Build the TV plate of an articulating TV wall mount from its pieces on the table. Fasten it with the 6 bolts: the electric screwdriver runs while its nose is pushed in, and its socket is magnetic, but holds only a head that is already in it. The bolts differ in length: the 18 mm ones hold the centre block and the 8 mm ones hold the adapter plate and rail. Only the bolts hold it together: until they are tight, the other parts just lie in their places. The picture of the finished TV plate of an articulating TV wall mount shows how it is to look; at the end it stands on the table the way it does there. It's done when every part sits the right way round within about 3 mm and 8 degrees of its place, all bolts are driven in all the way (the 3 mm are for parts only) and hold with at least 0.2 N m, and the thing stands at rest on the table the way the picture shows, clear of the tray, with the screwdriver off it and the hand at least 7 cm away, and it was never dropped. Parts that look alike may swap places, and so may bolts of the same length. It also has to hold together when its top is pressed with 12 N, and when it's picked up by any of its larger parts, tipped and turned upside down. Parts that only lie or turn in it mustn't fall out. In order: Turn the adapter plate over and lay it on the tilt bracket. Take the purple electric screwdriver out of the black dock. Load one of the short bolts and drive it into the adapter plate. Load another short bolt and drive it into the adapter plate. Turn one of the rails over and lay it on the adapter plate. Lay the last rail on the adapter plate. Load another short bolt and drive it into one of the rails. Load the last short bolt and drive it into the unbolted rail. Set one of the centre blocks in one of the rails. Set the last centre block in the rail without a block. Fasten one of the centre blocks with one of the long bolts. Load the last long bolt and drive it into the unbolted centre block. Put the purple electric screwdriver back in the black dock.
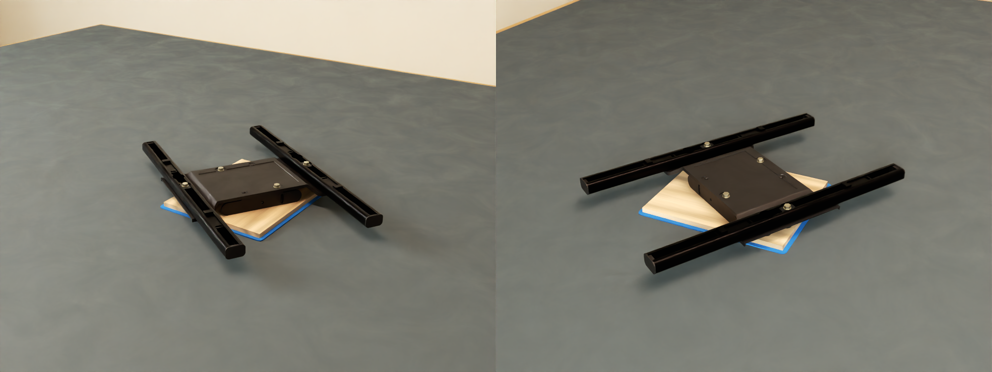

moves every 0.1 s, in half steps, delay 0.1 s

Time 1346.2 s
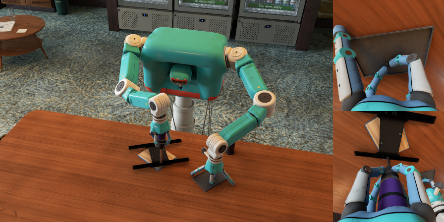C535 R499751541502600502590499457024t500484622i518500622m500521622r482500622e459719597 L558789518500600500531500595009t500512611i595500610m500489611r407500612e613712560

Rt499521487i464508468m498459463r536508472 Lr497500497
Rt499521487i464508468m498459463r536508472 Lr497500497
Rt499521487i464508468m498459463r536508472
Rt499521487i464508468m498459463r536508472 Lr497500497
Rt499521487i464508468m498459463r536508472 Lr497500497
Rt499521487i464508468m498459463r536508472 L500498502
Rt499521487i464508468m498459463r536508472 L500500502
Rt499521487i464508468m498459463r536508472 L500502502
Rt499521487i464508468m498459463r536508472 L500502502
Rt499521487i464508468m498459463r536508472 L500502502
